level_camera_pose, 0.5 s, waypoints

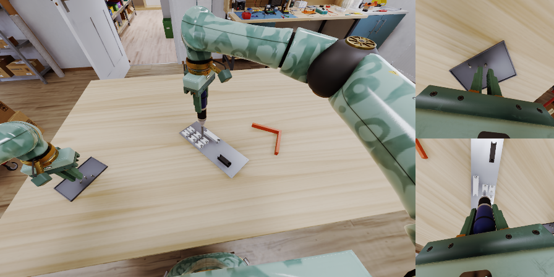R -22 319 402, 0 100 0, -45 0 -89, 33. L -457 482 220, 0 100 0, -93 0 -36, 11. Base. Camera 519, 0 78 63, 100 0 0
R495580351500600500455500411033 L386620305500600500407500464011 B500500500

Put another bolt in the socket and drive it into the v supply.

R495580351500600500455500411023 L386621304
